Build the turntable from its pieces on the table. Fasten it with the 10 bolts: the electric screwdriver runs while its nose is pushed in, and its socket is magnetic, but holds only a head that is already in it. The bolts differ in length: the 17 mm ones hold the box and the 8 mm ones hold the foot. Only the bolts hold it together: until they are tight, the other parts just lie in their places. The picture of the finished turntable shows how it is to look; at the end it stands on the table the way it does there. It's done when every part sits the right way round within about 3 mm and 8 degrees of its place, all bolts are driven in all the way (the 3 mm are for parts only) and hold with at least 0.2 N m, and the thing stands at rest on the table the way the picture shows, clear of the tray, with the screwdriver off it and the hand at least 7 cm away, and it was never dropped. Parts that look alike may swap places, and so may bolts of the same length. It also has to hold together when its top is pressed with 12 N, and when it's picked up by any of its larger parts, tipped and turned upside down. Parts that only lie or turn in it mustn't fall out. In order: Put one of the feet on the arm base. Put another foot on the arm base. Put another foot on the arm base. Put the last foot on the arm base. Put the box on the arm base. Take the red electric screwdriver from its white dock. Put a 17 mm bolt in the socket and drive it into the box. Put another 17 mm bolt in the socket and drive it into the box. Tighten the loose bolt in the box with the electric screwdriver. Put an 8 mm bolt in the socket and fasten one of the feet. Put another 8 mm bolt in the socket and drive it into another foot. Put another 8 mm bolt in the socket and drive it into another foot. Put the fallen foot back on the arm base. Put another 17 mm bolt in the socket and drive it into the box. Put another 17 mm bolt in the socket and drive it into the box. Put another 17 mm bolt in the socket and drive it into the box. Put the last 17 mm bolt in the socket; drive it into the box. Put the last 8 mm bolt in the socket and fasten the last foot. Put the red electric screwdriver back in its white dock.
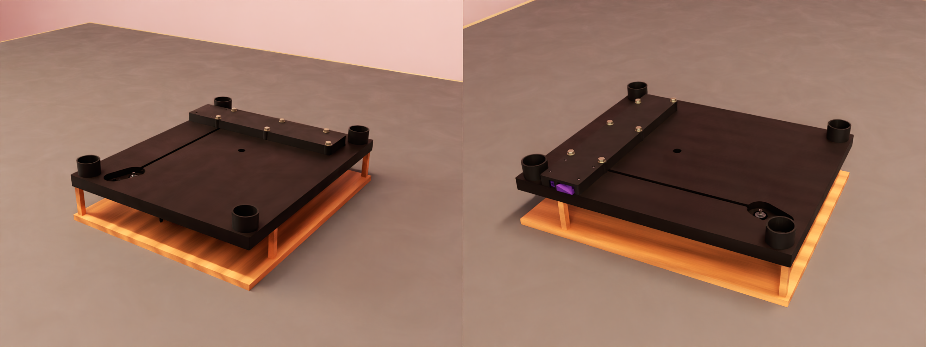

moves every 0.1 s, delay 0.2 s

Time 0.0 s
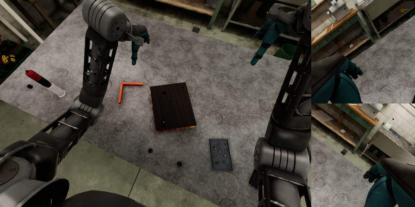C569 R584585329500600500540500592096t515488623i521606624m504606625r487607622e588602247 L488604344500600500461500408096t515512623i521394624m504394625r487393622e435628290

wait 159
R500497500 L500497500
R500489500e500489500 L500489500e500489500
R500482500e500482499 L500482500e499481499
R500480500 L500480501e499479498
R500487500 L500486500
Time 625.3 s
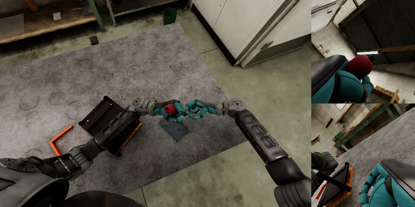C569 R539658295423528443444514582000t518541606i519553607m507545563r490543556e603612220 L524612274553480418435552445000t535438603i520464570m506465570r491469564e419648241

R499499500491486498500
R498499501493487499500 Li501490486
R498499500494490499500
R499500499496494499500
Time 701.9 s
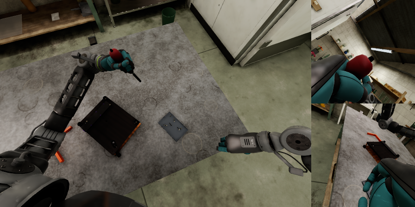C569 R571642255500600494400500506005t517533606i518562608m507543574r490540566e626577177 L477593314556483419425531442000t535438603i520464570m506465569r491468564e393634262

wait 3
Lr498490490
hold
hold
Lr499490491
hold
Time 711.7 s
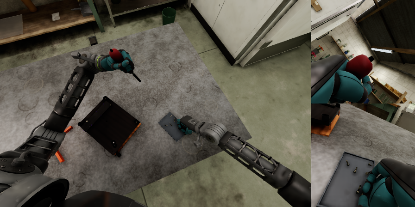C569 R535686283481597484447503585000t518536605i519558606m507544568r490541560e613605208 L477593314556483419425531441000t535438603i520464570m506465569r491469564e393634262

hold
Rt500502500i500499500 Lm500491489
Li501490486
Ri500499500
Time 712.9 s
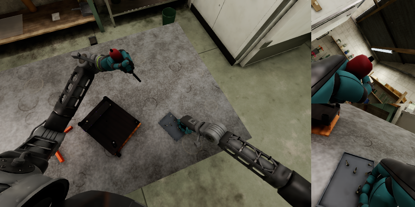C569 R535686284481597484447503585000t518539605i519554606m507544567r490542560e613605209 L477593314556483419425531441000t535438603i520464570m506465569r491468564e393634262

hold
hold
Lm499492489r498490492
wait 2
Lr499490491
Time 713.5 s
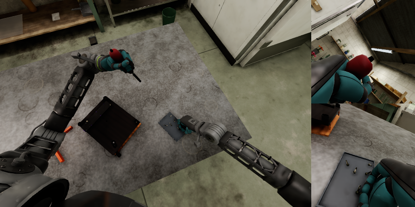C569 R535686284481597485447503585000t518540605i519554606m507544567r490542560e613605209 L477593314556483419425531441000t535438603i520464570m505465569r490468564e393634262

Lm500492489
Ri500499501
Rt500501500
Ri500499500 Lm501492489r500490491
R501503499
hold
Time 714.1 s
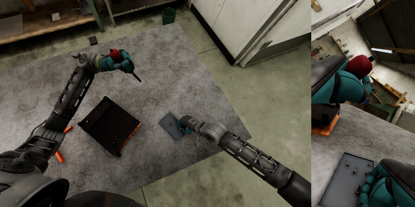C569 R535686284481597485447503585000t518540605i519553607m507544567r490542560e613605208 L477593314556483419425531441000t535438603i520464570m505465569r490468564e393634262

hold
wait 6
Rt499502499m500500499r500500499
hold
hold
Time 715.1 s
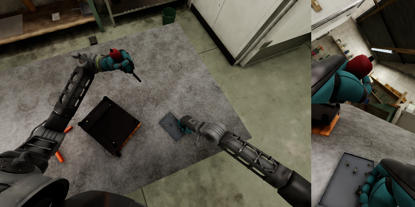C569 R535686284481597485447503585000t519540605i519553606m507544567r490542560e613605209 L477593314556483419425531441000t535438603i520464570m506465569r491468564e393634262

hold
hold
Li501490486m500492489
hold
hold
hold
hold
Ri500499500
hold
Rm500500499
hold
Rr500500499 Li502490486r499490490
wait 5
Ri500498500
Lr499490491
Rt500502499m500500499r500501500
Rr500501499
Rt500503499
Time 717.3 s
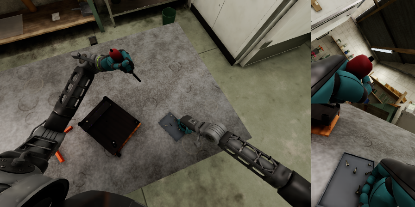C569 R535686284481597485447503585000t518540605i519553606m507544565r490542558e613605208 L477593314556483419425531441000t535438603i520464570m506465569r491469564e393634262

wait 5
Lm499492489
Ri500497499m500501499
R501502499t500504498r500500499
R501501499
R501500499m500500499
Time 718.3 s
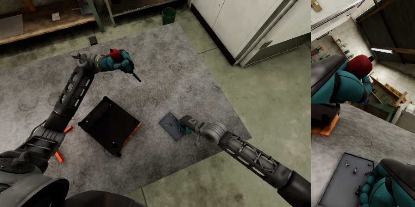C569 R535686284481597485447503585000t518540605i519553606m507545564r490543557e613605209 L477593314556483419425531441000t535438603i520464570m505465569r491469564e393634262

R501498499 Lm500492489
R501495500t501503499
R500492501
R500492501 Lm501492489
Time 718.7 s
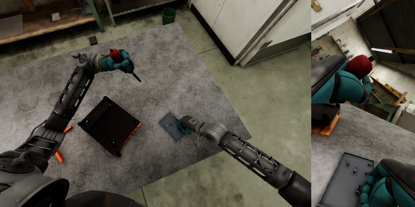C569 R536685283481597484447504585000t518540605i519553607m507545563r490543556e614604208 L477593314556483419425531441000t535438603i520464570m505465569r491469564e393634262

R500495500t501504498i501496498
Rt500504498
hold
Li501490486
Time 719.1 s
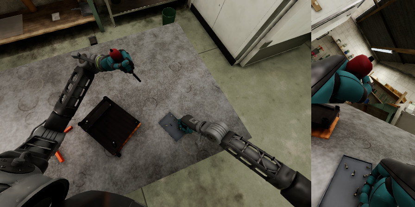C569 R536683283482597484447504585000t518540605i519553607m507545563r490543556e614603208 L477593314556483419425531441000t535438603i520464570m506465569r491469564e393634262

hold
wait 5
Lr499489492
hold
hold
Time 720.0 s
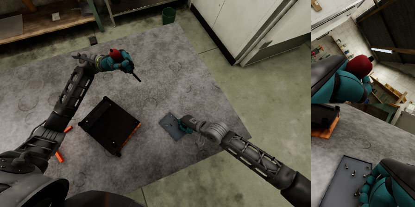C569 R536683284481597484447504585000t518540605i519553607m507545563r490543556e614603208 L477593314556483419425531441000t535438603i520464570m506465569r491469564e393634262

Li502490486m500492489r499490491
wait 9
Rt501504499
hold
hold
hold
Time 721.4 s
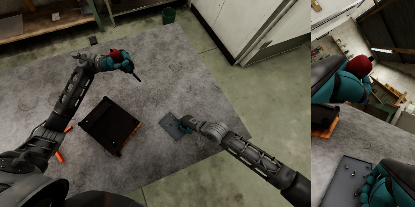C569 R536683284481597484447504585000t518540606i519553607m507545563r490543556e614603208 L477593314556483419425531441000t535438603i520464570m506465569r491468564e393634262

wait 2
Lr499490490
Rt500503498
hold
R500499501
R504499507500502500500t500502499i500497498
R510498516500505500500m500500501
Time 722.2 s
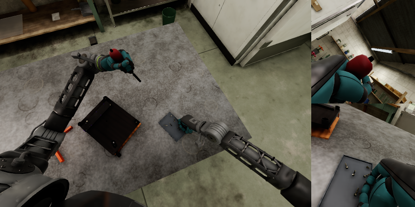C569 R536683284481597484447504585000t518541606i519553607m507545563r490543556e614603208 L477593314556483419425531441000t535438603i520464570m506465569r491469564e393634262

R517497525500509500500t500501499i500498498r500500501
R522498531500512500500m500499502r500500502
R518504524500509500500t500501500m500499502
R510512512500505500500m500499502r500499502
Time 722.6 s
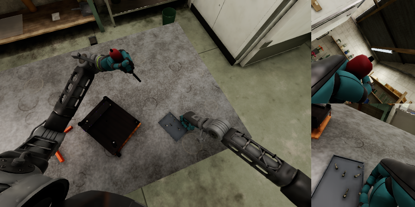C569 R540682290480597485454504589000t518540606i519553607m507545564r490543556e614603209 L477593314556483419425531441000t535438603i520464570m506465569r491469564e393634262

R504513503i500498499m500500502
R501509501
R500504501t500501499i500499500m499500500
Rt500500499i500501500m500500499r500501499 Lm499492489r500490491
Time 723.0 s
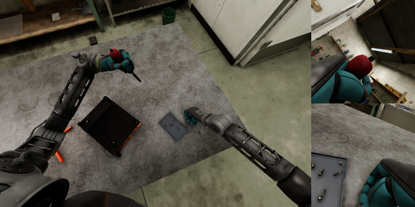C569 R545686296479597487462504592000t518540606i519553607m507544566r490542559e612605211 L477593314556483419425531441000t535438603i520464570m506465569r491469564e393634262

R500501500t500497500i499504501
Rt500494501i499506501
Rt500493502i499507501m500500502r500499503
Rt499493502i499507501m500498504r500499505
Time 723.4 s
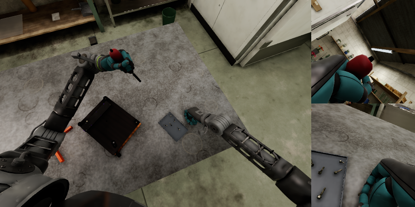C569 R545687296479597487462504592000t518539606i519554607m507544566r490542558e612605211 L477593314556483419425531441000t535438603i520464570m505465569r491468564e393634262

Rt499494501i499506501m499500506r500498506 Lm500492489
Rt499495500m499500506r500499504 Lr499490491
Rr500499503
Rt500497500i500502501m500500503 Lm501492489
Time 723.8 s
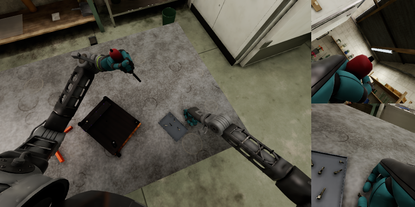C569 R545686297479597487462504592005t518533607i518562607m507543570r490541563e612605211 L477593314556483419425531441000t535438603i520464570m505465569r491468564e393634262

R501495500501500500500t500503499i500499500m500501500r500500499
R503488500i500498500m500500498r500500497
R512483501504501501500m500500497e509488491
R523482504507502503500m500500497r500501497
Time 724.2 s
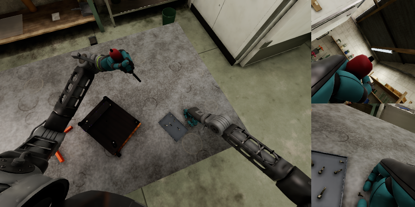C569 R545686296479597488462503592009t517530606i518563608m506543574r490540565e612605211 L477593314556483419425531441000t535438603i520464570m506465569r491469564e393634262

R521488503506502503500t500501500m500500497
R509496502503501501500t500499501i500501501m500500504r500500504
R500500501
Rm500501503
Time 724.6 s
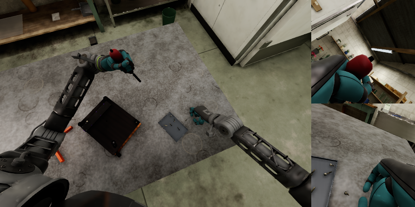C569 R552680297476597495464495593004t517533606i518561607m506543570r490541561e616601206 L477593314556483419425531441000t535438603i520464570m506465569r491469564e393634262

Rm500501501
hold
Lm500492489
hold
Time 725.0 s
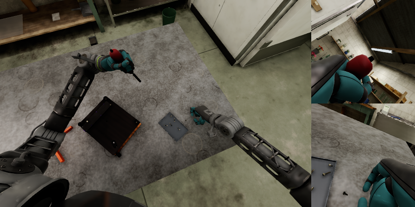C569 R552680298476597496464495593006t517532606i518562608m506544574r490540566e616601205 L477593314556483419425531441000t535438603i520464570m506465569r491469564e393634262

hold
Li501490486
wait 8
Lr499490492
Lm499492489
hold
hold
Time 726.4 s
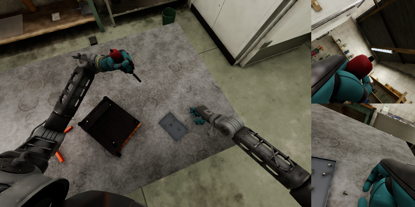C569 R552680298476597496464495593006t517532607i518562608m506544574r490540566e616601205 L477593314556483419425531441000t535438603i520464570m505465569r491468564e393634262

hold
R498500500 Lm500492489
R493503499499497500500 Lr499490491
R487506498499494500500
R482509498499492500500 Lm501492489
R480512497499492499500 Li502490486
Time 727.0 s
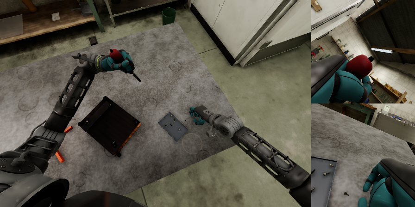C569 R551680297476597495462495593006t517532607i518562608m506544574r490540566e616601206 L477593314556483419425531441000t535438603i519464570m505465569r491468564e393634262

R486513497499494499500
R494512499
R499509500500499500500
R500506499
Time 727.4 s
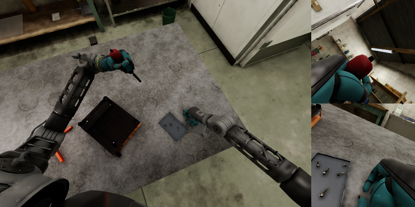C569 R544685296478597491453497588006t517532607i518562608m506544574r490540566e613604211 L477593314556483419425531441000t535438603i520464570m506465569r491468564e393634262

hold
R500503499
hold
Ri500499499
hold
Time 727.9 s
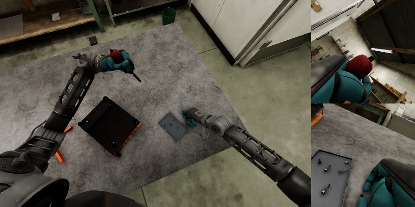C569 R544687296478597491452497588005t518532606i518562607m506544574r490540566e612605211 L477593314556483419425531441000t535438603i520464570m506465569r491468564e393634262

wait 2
Rt499500502
Rt500501501i500499500r500500499
R500504500t500503500i500497499m500500497r500500497
Lm500492489r499490490
Rm500500497r500500497
Rt499502500m500500497r500500497
Ri500499500m500500497r500500497
Rm500500497r500501498
Rt499501501i500499500r500501498
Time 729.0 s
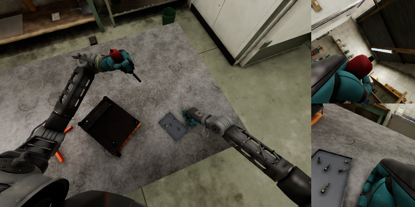C569 R544687296478597491452497588001t519535604i518559607m506544569r490541561e612605211 L477593314556483419425531441000t535438603i520464570m506465569r491469564e393634262

Ri500499500
Rt499501501m500500499
Ri500499500
R500502500t499502501
Ri500499500
R500501499
Ri500499500 Lr499490491
R500501500i500499500
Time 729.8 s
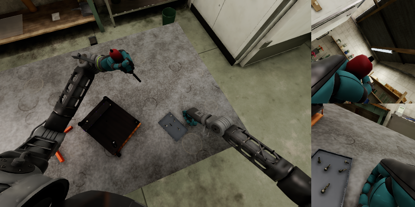C569 R544687296478597491452497588000t518538605i519557607m506544566r490542559e612605211 L477593314556483419425531441000t535438603i520464570m506465569r491469564e393634262

R500500500t500501500
Ri500499500
hold
Rt500501500i500498500
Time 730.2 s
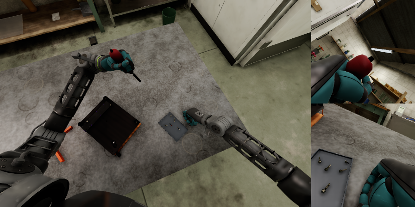C569 R544687296478597491452497588000t518539605i519556607m506544566r490542559e613605211 L477593314556483419425531441000t535438603i520464570m506465569r491469564e393634262

hold
hold
Rt500501500
Rt500501500i500499500 Lr500490491
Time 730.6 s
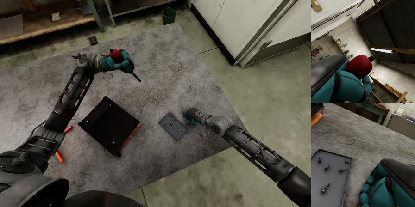C569 R544687296478597491452497588000t518540605i519554607m506544566r490542559e613605211 L477593314556483419425531441000t535438603i520464570m506465569r491469564e393634262

hold
Rt500501500 Li502490487
Rt500502500
Ri500499500
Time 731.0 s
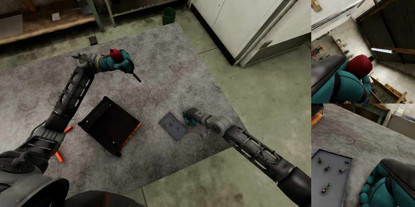C569 R544687296478597491452497588000t518540605i519554607m506544566r490542559e613605211 L477593314556483419425531441000t535438603i520464570m506465569r491469564e393634262

hold
Ri501498499
hold
Ri500498499 Li501490486
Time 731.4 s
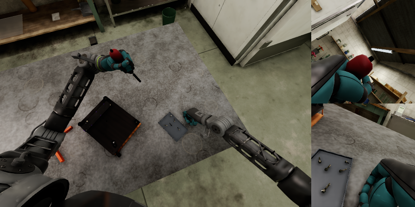C569 R544687296478597491452497588000t518541605i519554607m506544566r490542559e613605211 L477593314556483419425531441000t535438603i520464570m506465569r491468564e393634262

Lr499490491
Rt500504498i500496498
Rt500505498i501495498m500501498r500501498 Lm499492489
R499500501
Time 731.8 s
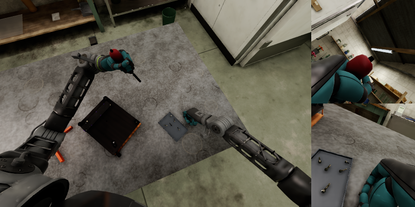C569 R544687296478597491452497588000t518541605i519554607m506544566r490542559e613605211 L477593314556483419425531441000t535438603i520464570m506465569r491468564e393634262

R499499501i501495497m500501498r500501498
R499497500t500505497m500500498
R500495500r500501499
R501493500m500500499 Lm500492489
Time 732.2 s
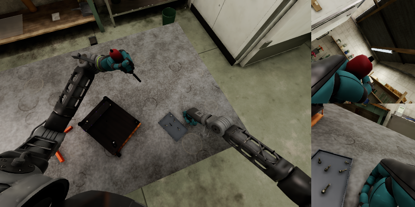C569 R544687296478597491452497588000t518541606i519553608m506545564r490543557e613605211 L477593314556483419425531441000t535438603i520464570m505465569r491468564e393634262

R501492501
R500493501
Lm501492489
R500499500
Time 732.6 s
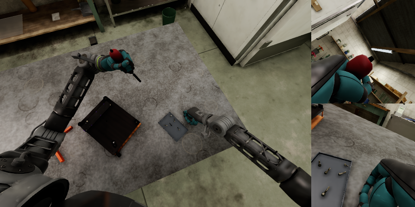C569 R544684296478597491452497588000t518541606i519553607m506545563r490544556e613604210 L477593314556483419425531441000t535438603i520464570m505465569r491468564e393634262

hold
hold
hold
Li502490486r499490492
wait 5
Lr499490491
hold
Rt501506497 Lm500492489
hold
hold
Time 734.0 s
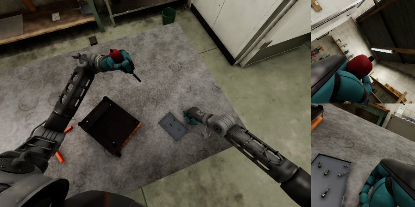C569 R544683296478597491452497588000t518541606i519553607m506545563r490544556e614603210 L477593314556483419425531441000t535438603i520464570m506465569r491468564e393634262

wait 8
Lr499490490
hold
hold
hold
R500494501 Lm499492489
R500484501
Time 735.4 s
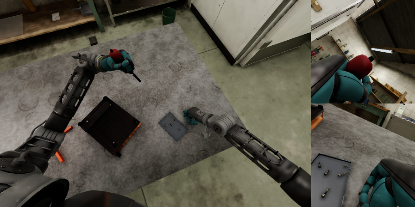C569 R544683296478597491452497588000t518541606i519554607m506545563r490544556e614603210 L477593314556483419425531441000t535438603i520464570m506465569r491469564e393634262

R500478501498501503500 L504501497501500500500i501490485
R499477500495502509500 L512504490501500499500
R499480499494503514500i501495498 L521508482502500497500
R500485499493503516500 L529512475503500496500m500492489r499490491
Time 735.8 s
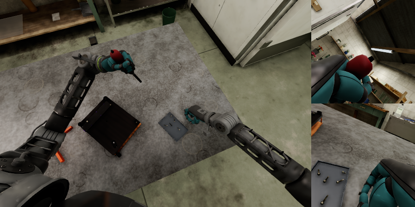C569 R544677296474596489453497588000t518541606i519554607m506545563r490544556e615601209 L478594313556483419425532442000t535438603i520464570m505465569r491469564e394634262

R500490500493503516500 L534513470503500496500
R499491501493503516500 L535512468503500496500
R499492501494504517500 L534511468503499495500m501492489
R499492500494504517500i501496497 L533511468503499495500e516510482
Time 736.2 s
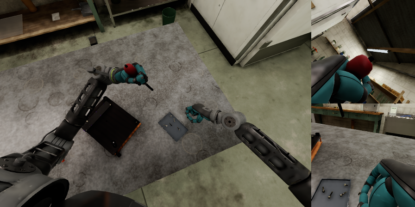C569 R543670296453586482458496591000t518541606i519553608m506545563r490544556e615602207 L491599302555482418427538443000t535438603i519464570m505465569r491469564e400640256

R498492499494504517500 L533510468503500496500i502490486
R498492501494504517500 L532509469503500496500
R498492501495503516500 L533508469503499496500
R499492500495503516500 L534508469503499496500
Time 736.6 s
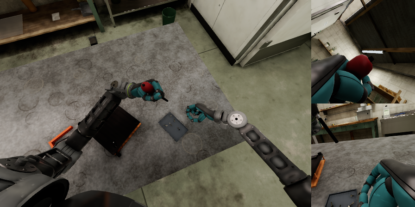C569 R541666295432570478465495593000t518541606i519554608m506545563r490544556e614607204 L505603288554481418431545444000t535438603i520464570m506465569r491469564e407644248

R499493500495504517500e494511495 L532510472503500496500
R499493500496504518500 L528514480502500497500e512503497
R499493500496503516500 L521515489502500498500e504500505
R499495501497503512500 L512513497
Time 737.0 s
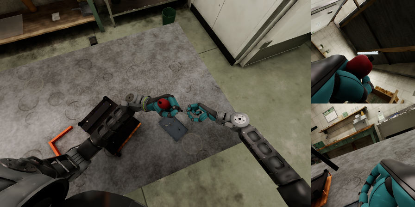C569 R540661295416549477471494595000t518541606i519554608m506545563r490544556e611612202 L519608276553480418434551445000t535438603i520464570m506465569r491469564e417648240

R499496502498502508500 L506509501
hold
hold
hold
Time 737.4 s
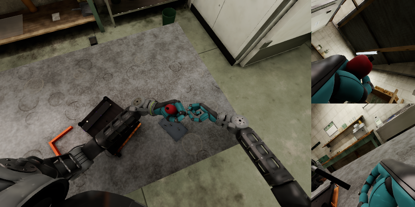C569 R539659296408534479475493597000t518541606i519554608m506545563r490544556e608616200 L524613274553479418435553445000t535438603i520464570m506465569r491469564e419648241

L500500501
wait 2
L500499500
R500500500
hold
Li501490486m500491489
